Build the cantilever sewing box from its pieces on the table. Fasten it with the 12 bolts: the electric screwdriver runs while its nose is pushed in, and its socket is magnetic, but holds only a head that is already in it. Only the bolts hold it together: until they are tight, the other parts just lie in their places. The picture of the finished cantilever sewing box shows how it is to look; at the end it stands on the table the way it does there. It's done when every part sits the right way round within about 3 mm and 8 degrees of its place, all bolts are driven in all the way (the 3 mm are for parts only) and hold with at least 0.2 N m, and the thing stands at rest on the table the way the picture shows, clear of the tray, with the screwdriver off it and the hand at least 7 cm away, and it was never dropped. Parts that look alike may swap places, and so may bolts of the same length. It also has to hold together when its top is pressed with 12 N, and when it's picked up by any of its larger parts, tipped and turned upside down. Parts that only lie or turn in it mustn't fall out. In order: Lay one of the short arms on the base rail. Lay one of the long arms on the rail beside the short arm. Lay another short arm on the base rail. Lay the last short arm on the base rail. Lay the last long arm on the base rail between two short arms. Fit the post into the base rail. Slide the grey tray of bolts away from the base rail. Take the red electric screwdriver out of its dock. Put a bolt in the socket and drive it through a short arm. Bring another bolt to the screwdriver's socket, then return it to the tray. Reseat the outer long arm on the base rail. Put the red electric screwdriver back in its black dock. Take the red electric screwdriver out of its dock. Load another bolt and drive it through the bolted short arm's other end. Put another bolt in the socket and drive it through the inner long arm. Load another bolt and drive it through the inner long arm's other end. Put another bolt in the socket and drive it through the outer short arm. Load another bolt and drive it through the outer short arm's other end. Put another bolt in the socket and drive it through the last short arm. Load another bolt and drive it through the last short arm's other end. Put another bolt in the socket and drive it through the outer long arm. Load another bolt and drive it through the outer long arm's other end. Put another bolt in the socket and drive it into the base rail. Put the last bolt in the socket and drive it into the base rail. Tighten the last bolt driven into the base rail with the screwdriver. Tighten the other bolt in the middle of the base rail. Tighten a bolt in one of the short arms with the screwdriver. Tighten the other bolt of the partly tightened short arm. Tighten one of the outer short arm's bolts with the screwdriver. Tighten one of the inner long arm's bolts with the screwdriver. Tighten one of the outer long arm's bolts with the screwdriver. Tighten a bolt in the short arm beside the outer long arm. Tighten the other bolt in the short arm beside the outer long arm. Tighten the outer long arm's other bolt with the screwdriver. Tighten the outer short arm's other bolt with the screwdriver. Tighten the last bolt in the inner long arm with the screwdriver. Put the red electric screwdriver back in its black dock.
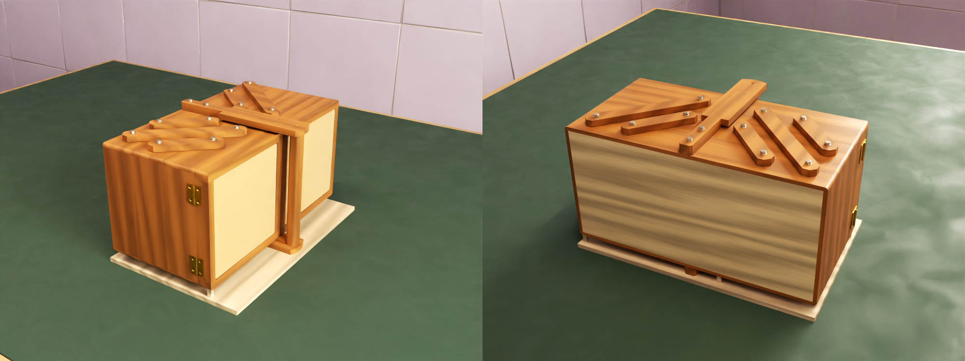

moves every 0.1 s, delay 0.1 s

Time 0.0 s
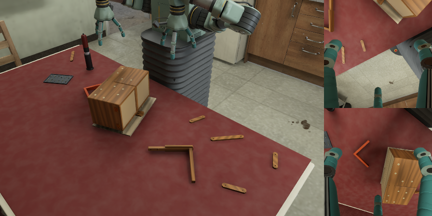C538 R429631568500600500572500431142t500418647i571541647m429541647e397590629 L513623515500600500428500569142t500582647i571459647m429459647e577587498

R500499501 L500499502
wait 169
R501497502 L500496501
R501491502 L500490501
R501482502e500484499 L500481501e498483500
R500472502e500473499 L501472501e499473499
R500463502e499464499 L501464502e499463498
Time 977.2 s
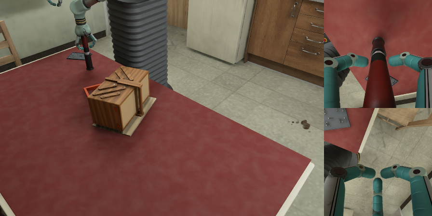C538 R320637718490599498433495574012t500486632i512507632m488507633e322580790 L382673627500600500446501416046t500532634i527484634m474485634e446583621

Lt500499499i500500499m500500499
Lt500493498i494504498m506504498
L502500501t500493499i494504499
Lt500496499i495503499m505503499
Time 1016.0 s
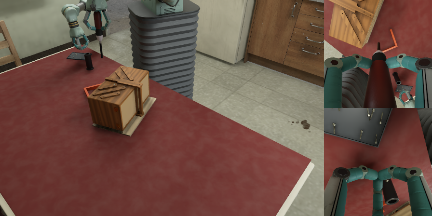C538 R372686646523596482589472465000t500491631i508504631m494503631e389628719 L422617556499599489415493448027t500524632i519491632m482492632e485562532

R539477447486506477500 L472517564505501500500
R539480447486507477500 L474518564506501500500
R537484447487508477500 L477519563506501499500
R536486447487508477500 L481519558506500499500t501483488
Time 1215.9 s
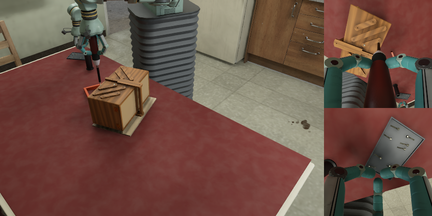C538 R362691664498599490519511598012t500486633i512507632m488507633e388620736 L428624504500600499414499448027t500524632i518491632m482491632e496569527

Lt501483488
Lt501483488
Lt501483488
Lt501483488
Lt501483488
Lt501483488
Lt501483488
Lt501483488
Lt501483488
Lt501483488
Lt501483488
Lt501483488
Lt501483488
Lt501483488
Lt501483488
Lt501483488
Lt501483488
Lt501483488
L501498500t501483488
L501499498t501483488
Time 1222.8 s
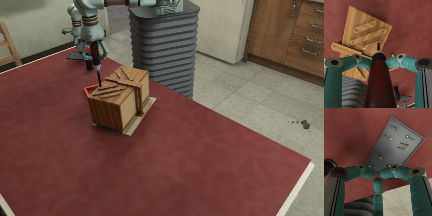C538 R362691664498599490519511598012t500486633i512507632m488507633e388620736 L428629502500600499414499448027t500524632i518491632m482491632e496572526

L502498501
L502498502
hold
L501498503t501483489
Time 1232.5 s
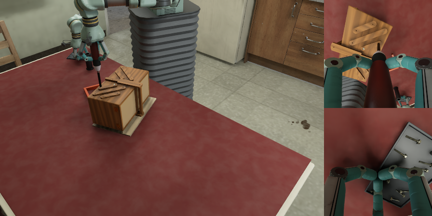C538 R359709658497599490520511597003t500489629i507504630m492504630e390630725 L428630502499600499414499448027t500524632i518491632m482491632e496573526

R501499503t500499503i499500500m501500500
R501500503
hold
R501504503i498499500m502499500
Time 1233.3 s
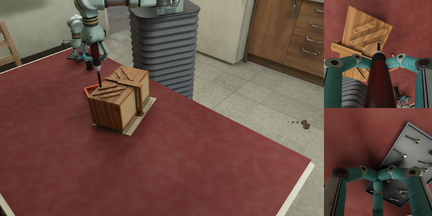C538 R359709658497599490520511597001t500491629i507503631m493504631e390630726 L428629502500600499414499448027t500524632i518491632m482491632e496572526

Rt500500501i497499498m503499498
R501497502 Li480515482
Li480514482
hold
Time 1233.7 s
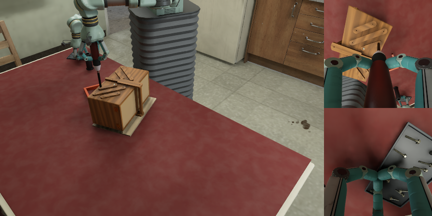C538 R359709658497599490520511597001t500491629i507504631m493504631e390630726 L428629502500600499414499448027t500524632i518491632m482491632e496572526

R501500501
hold
R500502501t500501500 L501500501
R501505502 L501503501
R501506502 L501504501
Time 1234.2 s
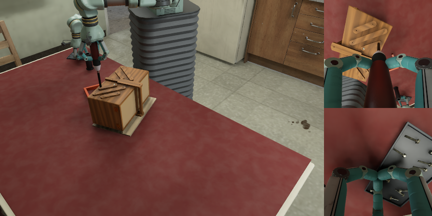C538 R359709658497599490520511597001t500491630i507504631m493504631e390630726 L428629502500600499414499448027t500524632i518491632m482491632e496572526

R501504503t500500501
L500503502
hold
hold
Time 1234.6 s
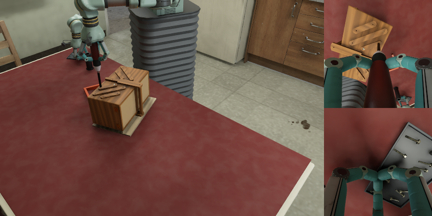C538 R359709658497599489520511597000t500492629i507504631m493504631e390630726 L428630502499600499414499448027t500524632i518491632m482491632e496573526

hold
hold
R502502503 L501502501
R502500503
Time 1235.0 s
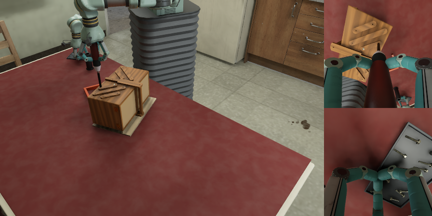C538 R359709658497599489520511597000t500492629i507504631m493504631e390630726 L428630502500600499414499448027t500524632i518491632m482491632e496573526

R502496503
R501494503
R501489502
R501483501
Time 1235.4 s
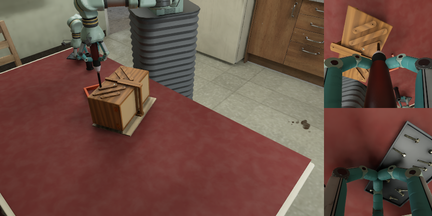C538 R359708659497599490520511597001t500491630i507504631m493504631e390630726 L428630502500600499414499448027t500524632i518491632m482491632e496573526

R501479500
R501481500
R501487500 L501502502
hold
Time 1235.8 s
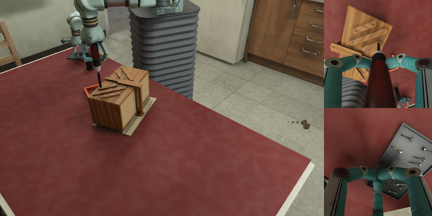C538 R359704659497599490520511597001t500491630i507504631m493504631e389627727 L428630502500600499414499448027t500524632i518491632m482491632e496573526

hold
hold
hold
hold
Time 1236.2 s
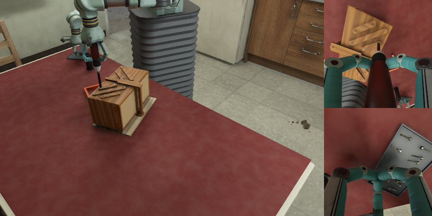C538 R359702659497599490520511597001t500491630i507504631m493504631e388626727 L428630502500600499414499448027t500524632i518491632m482491632e496573526

L502500501
L502499501
L501498501
L501497501
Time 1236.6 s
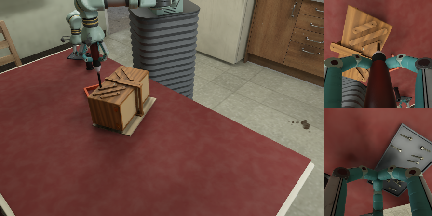C538 R359702659497599490520511597001t500491630i507504631m493504631e388626727 L428630502500600499414499448027t500524632i518491632m482491632e496573526

hold
hold
hold
hold
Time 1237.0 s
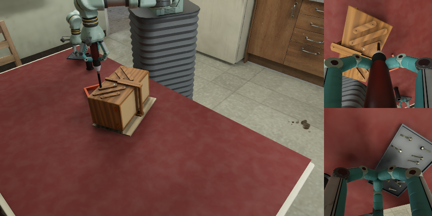C538 R359702659497599490520511597001t500491630i507504631m493504631e388626727 L428630502500600499414499448027t500524632i518491632m482491632e496573526

Li480515482
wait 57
Lm515508489
hold
hold
R501495500 L501497502i480514482
R501487500 L501493502
R503480497500503498500 L500486504
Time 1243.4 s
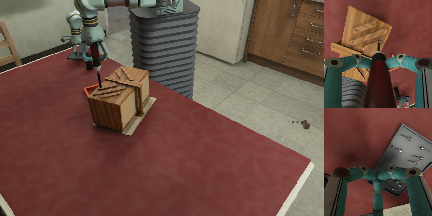C538 R359702658497599490520511597001t500491630i507504631m493504631e388626727 L428630502500600499414499448027t500524632i518491632m482491632e496573526

R508475493499507494500 L499477507
R514474487498511489500 L495471517
R519476482497515486500 L488474532499500500500
R522478479497518483500 L481482546498500501500
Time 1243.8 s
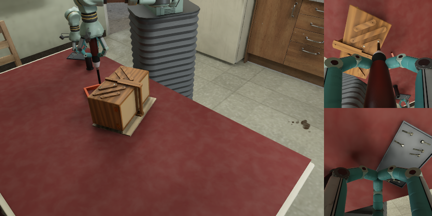C538 R361695656502599489528510596001t500491630i507504631m493504631e387623727 L428625504500600499415499448027t500524632i518491632m482491632e496570527

R523480476497520482500 L475491557
R523480475498520481500 L474497563
R524481474498520481500 L475500566
R524481474499520481500 L478501567
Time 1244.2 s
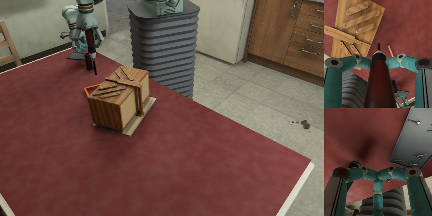C538 R368689648517597484547506588001t500491630i507504631m493504631e387623723 L421622520499600497415498448027t500524632i518491632m482491632e493568528

R525482475499520481500 L480501568500500501500
R525482475500520481500 L482501569
R524482475501520481500 L483502569
R523483475501519480500 L485502569
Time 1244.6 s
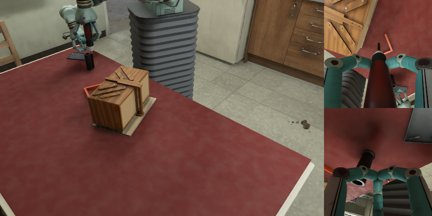C538 R376684639534591477567494574001t500491630i507504631m493504631e387625717 L414623542498600497415497448027t500523632i518491632m482491632e485567530

R522485475501519480500 L486502569
R522488475502519480500 L489503569
R522490474502519480500 L492503569501500500500
R522491474503519480500 L494503569
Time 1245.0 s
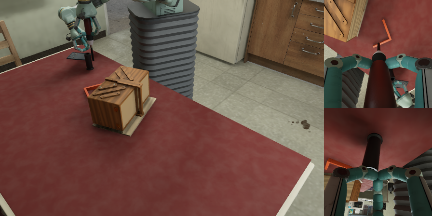C538 R382680632545584471576480562001t500491630i507504631m493504631e388627713 L410625560498600497415497448027t500523632i518491632m482491632e478567533

R521492474503518480500 L495502570501500499500
R521493474503518480500 L496503567e462498522
R521494474504518479500e511519479 L497505562501500498500
R521494474504518479500 L498507550
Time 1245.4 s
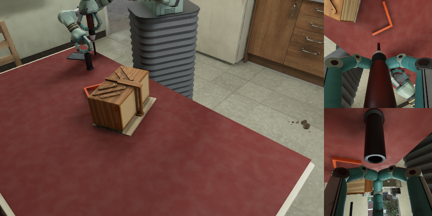C538 R388678623555575464581462546001t500491630i507504631m493504631e389631707 L409626580499600498415498448027t500523632i518491632m482491632e467567539

R521494475505517479500 L500510534m514509489
R520493474505517479500 L501510519501500500500
R518493474505516479500 L502506508
R518493472505516478500
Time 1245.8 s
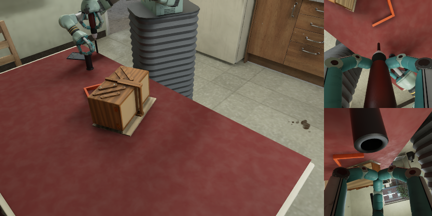C538 R394676615563564456577443529001t500491630i507504631m493504631e393637702 L408629590500600498415499448027t500523632i518491632m482491632e460568543

R517493472505516478500
R517493472506516478500
R517494473506515478500
R517494474506515478500
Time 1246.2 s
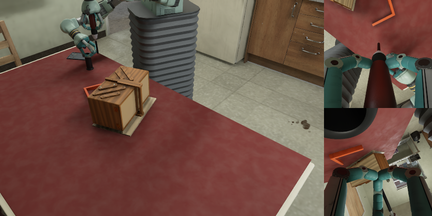C538 R399674606569551448566426514001t500491630i507504631m493504631e396641697 L409630591500600499415499448027t500523632i518491632m482491632e460569543

R517496474506514477500
R516498474506514477500
R516503475507513477500
R515507475507513477500
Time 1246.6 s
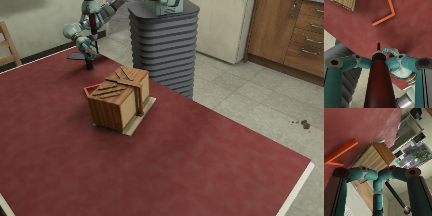C538 R403673598571538441547412500001t500491630i507504631m493504631e401646692 L409630591500600499415500448027t500523632i518491632m482491632e460569543

R515510476507513476500
R513510477506512478500
R512509481505510481500
R509506486504508486500
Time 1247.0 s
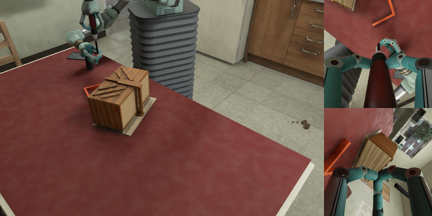C538 R407676590571525434524404490001t500491630i507504631m493504631e407651686 L409630590500600499415500448027t500523632i518491632m482491632e460569543

R506504493502505491500
hold
hold
R502498501
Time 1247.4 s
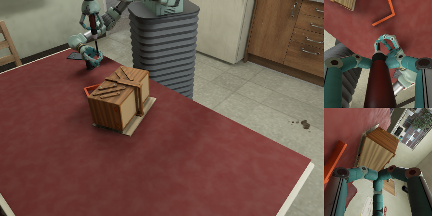C538 R408678587569519430514402486001t500491630i507504631m493504631e410653683 L409630590500600499415500448027t500523632i518491632m482491632e460569543

R502498501
hold
hold
hold
hold
hold
hold
hold
hold
hold
hold
hold
hold
hold
hold
hold
hold
hold
hold
hold
hold
hold
hold
hold
hold
hold
hold
hold
hold
Lm515509489
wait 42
Lm515510489
hold
hold
hold
hold
hold
hold
hold
hold
Li480513483
hold
hold
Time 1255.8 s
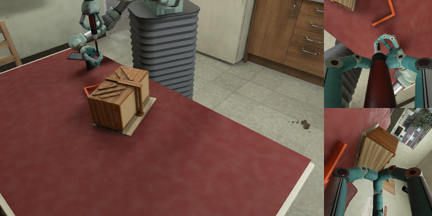C538 R408677587569519430514402486001t500491630i507504631m493504631e410653683 L409630590500600499415500448027t500523632i518491632m482491632e460569543

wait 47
Li481514483m515509488
hold
hold
hold
hold
hold
hold
hold
hold
hold
hold
hold
hold
hold
hold
hold
Lm515510488
hold
hold
hold
hold
hold
hold
hold
hold
hold
hold
hold
hold
hold
hold
hold
hold
hold
hold
Li481513483
hold
hold
hold
hold
hold
hold
hold
hold
hold
hold
hold
hold
hold
hold
hold
hold
hold
hold
hold
hold
hold
hold
hold
hold
hold
hold
hold
hold
hold
hold
hold
hold
hold
hold
hold
hold
hold
hold
hold
hold
hold
hold
hold
hold
hold
Lm516510488
hold
hold
hold
hold
hold
hold
hold
hold
hold
hold
hold
hold
hold
hold
hold
hold
hold
hold
hold
hold
hold
hold
hold
hold
hold
hold
hold
hold
hold
hold
hold
hold
hold
hold
hold
hold
hold
hold
hold
hold
hold
hold
hold
Li481513484
hold
hold
hold
hold
hold
hold
hold
hold
hold
hold
hold
hold
hold
hold
hold
hold
hold
hold
hold
hold
hold
hold
hold
hold
hold
hold
hold
hold
hold
hold
hold
hold
hold
hold
hold
hold
hold
hold
hold
L501500500500495500500
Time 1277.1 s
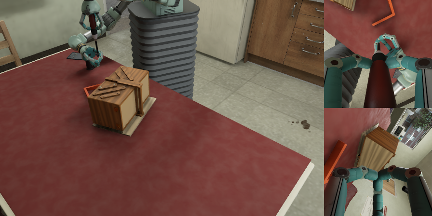C538 R408677587569519430514402486001t500491630i507504631m493504631e410653683 L409630590500600499415500448027t500523632i518491632m482491632e460569543

L500504498500486500500
L500508495500478500500
L500510492500474500500
L501509493500476500500
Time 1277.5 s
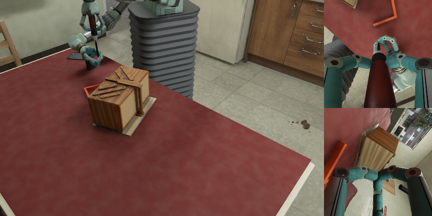C538 R408677587569519430514402486001t500491630i507504631m493504631e410653683 L409632589500600499422500437027t500523632i518491632m482491632e460570543

L502508495500482500500
L501505499500489500500
L501503501
hold
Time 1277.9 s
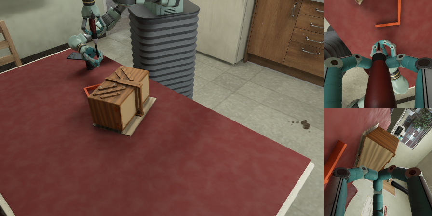C538 R408677586569519430514402486001t500491630i507504631m493504631e410653683 L409635587501600499435500424027t500523632i518491632m482491632e461573541

hold
hold
hold
L501498501
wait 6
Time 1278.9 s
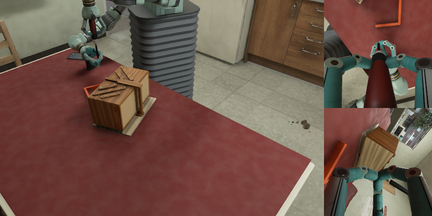C538 R408677587569519430514402486001t500491630i507504631m493504631e410653683 L409636587501600499436500423027t500524632i518491632m482492632e461574541

hold
hold
hold
hold
hold
hold
hold
hold
hold
hold
hold
hold
hold
hold
hold
hold
hold
hold
hold
hold
hold
hold
hold
hold
hold
Lm516511487
hold
hold
hold
hold
hold
hold
hold
hold
hold
hold
hold
hold
Lt500484489
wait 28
L501498502
hold
L501499502
L501500502
hold
hold
L500499502
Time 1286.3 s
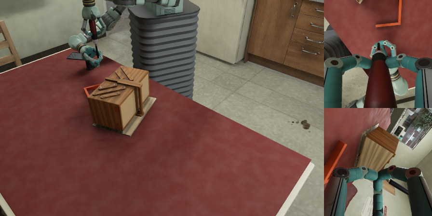C538 R408677587569519430514402486001t500491630i507504631m493504631e410653683 L409636587501600499436500423027t500524632i518491632m482492632e460574541

L501499502
hold
L501499501
L501499501
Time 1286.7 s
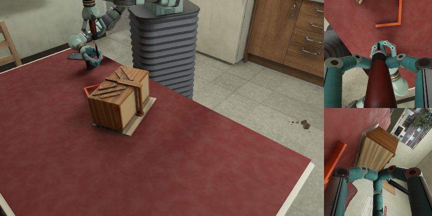C538 R408677587569519430514402486001t500491630i507504631m493504631e410653683 L409637588501600499436500423027t500524632i518491632m482492632e460574541

hold
L501499502
hold
hold
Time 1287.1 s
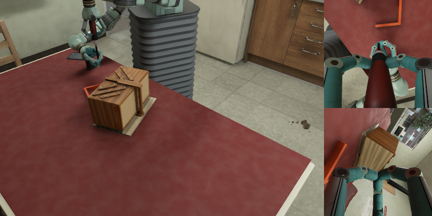C538 R408678587569519430514402486001t500491630i507504631m493504631e410653683 L409637587501600499436500423027t500524632i518491632m482492632e460574541

hold
hold
hold
hold
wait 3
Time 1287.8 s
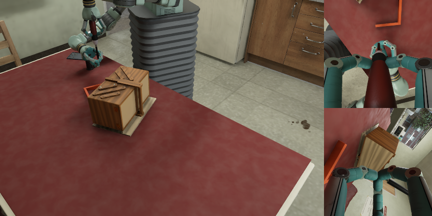C538 R408678587569519430514402486001t500491630i507503631m493504631e410653683 L409637588501600499436500423027t500524632i518491632m482492632e460575541

hold
hold
hold
hold
hold
hold
hold
Lm517510487
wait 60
Rt500499502i502502502m498501502
hold
Rt500497502i504503502m496503502
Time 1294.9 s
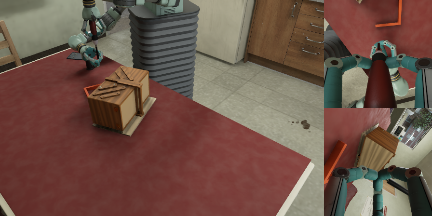C538 R408678587569519430514402486002t500491631i508504632m492504632e410653683 L409637588501600499436500423027t500524632i518491632m482491632e460575541

Rm498502501
R501499502m498501500 L501496502
Rt500499500 L501494502
Rt500499500 L500490502
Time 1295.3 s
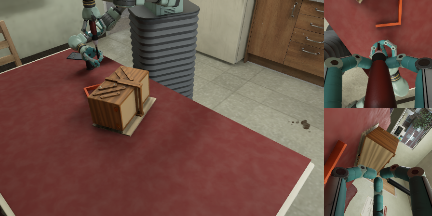C538 R408678587569519430514402486008t500488633i511506633m490506633e410653683 L409637588501600499436500423027t500524632i518491632m482491632e460575541

Ri500500499 L501484502
L501480502
L501479501
L501482501i481512484
